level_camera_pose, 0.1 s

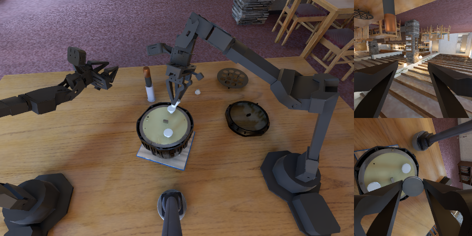R -5 361 330, -24 86 -45, -34 -51 -79, 31. L -255 390 536, 48 13 87, -87 -6 49, 46. Head -6 54. Camera 659, 0 81 59, 100 0 0
R499590333476586455466449421031 L436597384548513587413494549046 E500500

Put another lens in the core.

R500598328488595473468470410029 L425600385539519590409494541046
